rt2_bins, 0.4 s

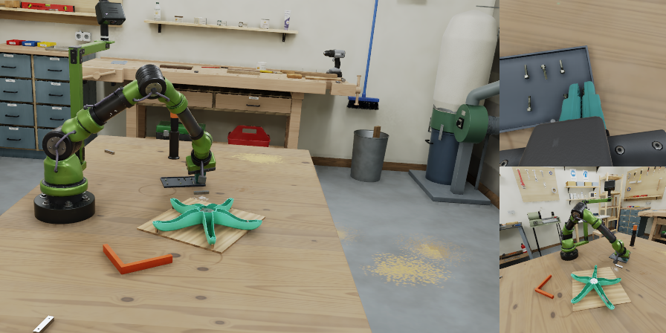R 362 331 22, -8 62 -78, 94 30 15, 6. Camera 527 -1404 626, 1 95 -30, 100 2 7

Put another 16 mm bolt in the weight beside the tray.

0 129 128 138 125 128 128 254
